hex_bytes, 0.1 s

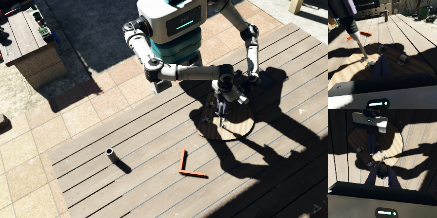R 158 1112 761, 0 100 0, 51 0 -86, 31. L 150 1259 837, -77 44 -46, -51 0 86, 2. Base. Camera 1287, -10 81 57, 99 12 0

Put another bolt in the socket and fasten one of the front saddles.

80380478E800800800D46800800800800800800FFF800800800
